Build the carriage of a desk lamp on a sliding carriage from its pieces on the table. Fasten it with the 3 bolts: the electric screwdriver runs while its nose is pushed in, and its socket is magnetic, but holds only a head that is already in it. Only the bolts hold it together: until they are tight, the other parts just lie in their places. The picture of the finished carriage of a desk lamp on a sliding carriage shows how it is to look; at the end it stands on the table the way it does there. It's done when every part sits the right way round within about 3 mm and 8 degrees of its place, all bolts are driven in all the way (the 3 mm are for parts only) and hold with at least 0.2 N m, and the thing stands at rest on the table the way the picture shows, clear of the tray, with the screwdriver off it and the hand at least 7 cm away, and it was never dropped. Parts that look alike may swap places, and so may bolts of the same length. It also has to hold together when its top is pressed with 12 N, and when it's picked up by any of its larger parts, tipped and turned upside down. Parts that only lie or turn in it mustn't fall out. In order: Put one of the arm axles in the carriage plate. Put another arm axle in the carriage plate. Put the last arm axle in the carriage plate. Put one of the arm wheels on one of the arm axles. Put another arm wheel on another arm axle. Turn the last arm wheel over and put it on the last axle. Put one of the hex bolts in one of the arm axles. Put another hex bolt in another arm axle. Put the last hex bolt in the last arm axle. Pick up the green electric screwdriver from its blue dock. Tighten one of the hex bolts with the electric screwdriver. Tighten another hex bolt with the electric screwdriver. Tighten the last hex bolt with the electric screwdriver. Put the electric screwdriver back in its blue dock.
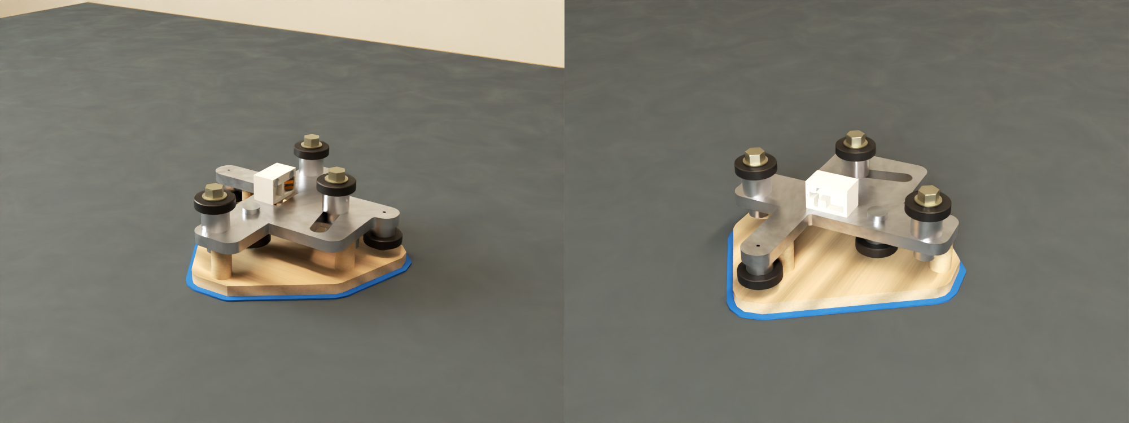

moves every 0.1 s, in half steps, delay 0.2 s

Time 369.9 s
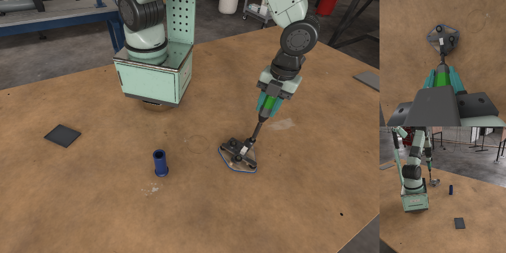C548 R561606359500600500420500560033e508493389

R497510500
R499510502
R500510503e498506489
R502510501
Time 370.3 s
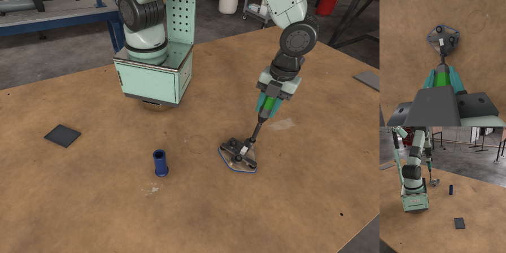C548 R561606359499600500420500560033e508494389

R500510500
hold
R499510502
R499512502
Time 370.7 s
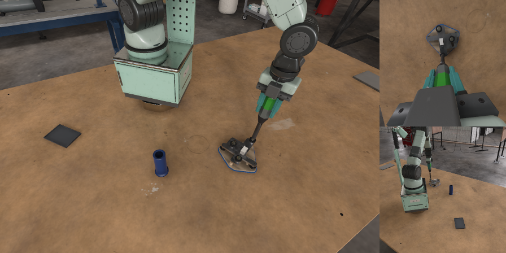C548 R561607359499600500420500560033e507494388

R500508500
R500510500
R500512500
R500512500
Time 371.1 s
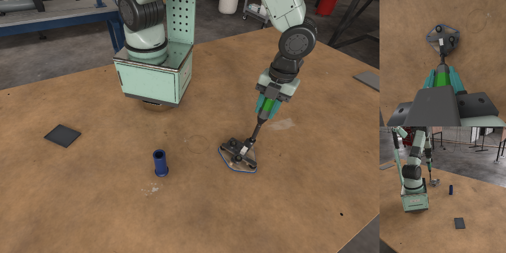C548 R561608359500600500420500560033e508495388

hold
R499510502
hold
R500510500
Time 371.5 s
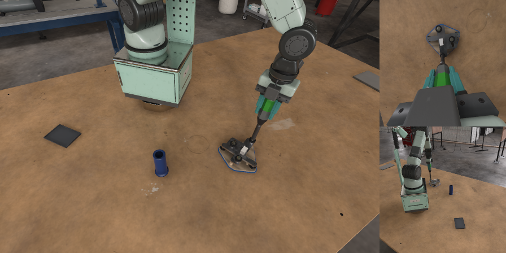C548 R561609359500600500420500560033e508495387

R500510500
hold
hold
hold
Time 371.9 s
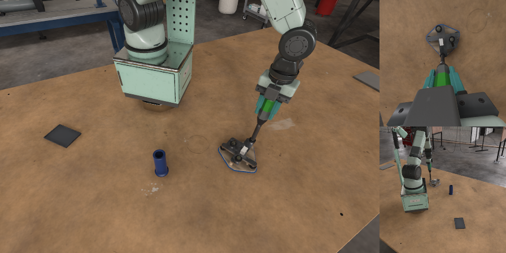C548 R561609359499600500420499560033e508495387

hold
R499508502
hold
R500508500
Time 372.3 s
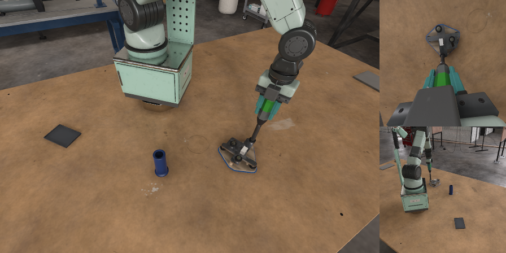C548 R561609359500600500420500560033e508495387

R500510500
hold
hold
hold
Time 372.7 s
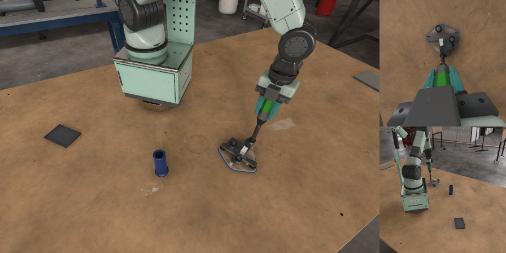C548 R561609359499600500420499560033e508495387

R498508499
R498510499
hold
hold
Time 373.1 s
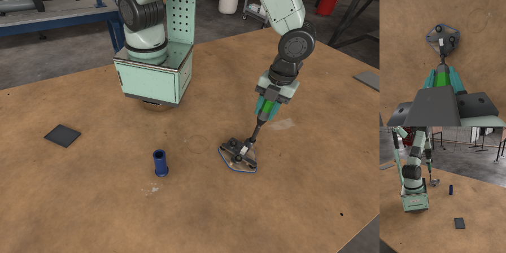C548 R561609359500600500420500559033e508495387

R499508502
hold
hold
R500508500
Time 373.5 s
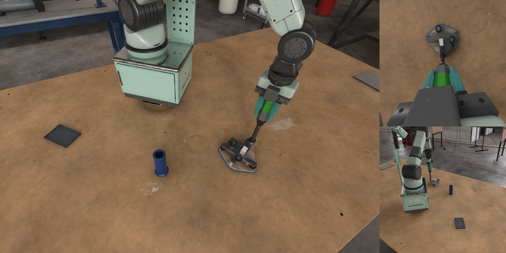C548 R561610359500600500420500559033e508495387

hold
hold
R500510500
hold
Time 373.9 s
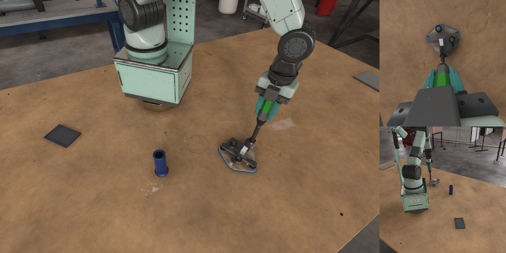C548 R561610359499600500420499560033e508495387

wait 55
R500508500
R500504500
R500498500
R500492500
R500486500
R500478500
R492470497
